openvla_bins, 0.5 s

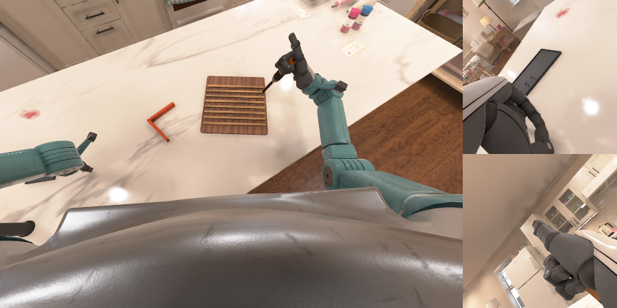R 116 -243 434, -92 28 -28, -27 -96 -8, 0, tips 66 95 79, 22 38 60, 5 35 56. L -517 58 546, -6 36 93, 100 9 3, 0, tips 18 -39 106, 19 -51 108, 7 -45 63. Base. Head -4 68. Camera 549, 0 -38 -93

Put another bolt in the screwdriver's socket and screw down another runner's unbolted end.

128 128 128 128 128 128 0 128 128 128 128 128 128 128 128 128 156 131 138 130 121 110 0 128 128 128 128 128 128 128 128 128 128 128 128 128 128
